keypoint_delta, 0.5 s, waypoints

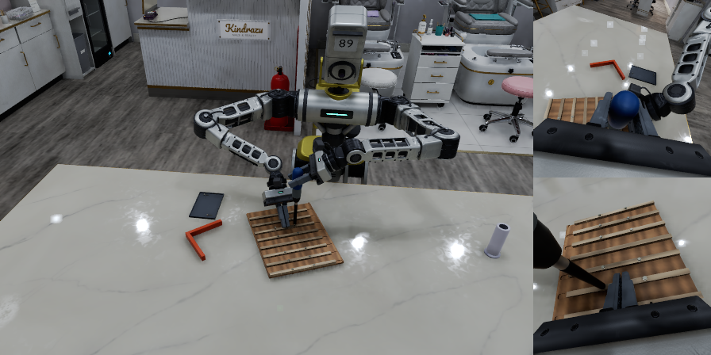R 67 909 1047, 20 68 -71, -96 0 -27, 2. L 85 733 1057, -85 52 2, 2 0 100, 34. Base. Camera 940, 0 57 82, 100 0 0

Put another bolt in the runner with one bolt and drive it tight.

R500504500503502503494502501 L499500501501500466502500534 B500500500
